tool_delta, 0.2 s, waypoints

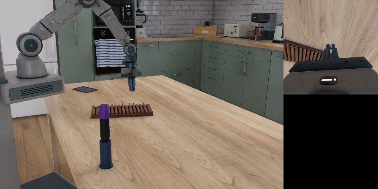R -55 425 1658, 5 100 -7, 83 0 56, 6. Base. Camera 513, 0 27 96, 100 0 0

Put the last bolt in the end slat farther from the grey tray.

R451511511502490524494 B500500500
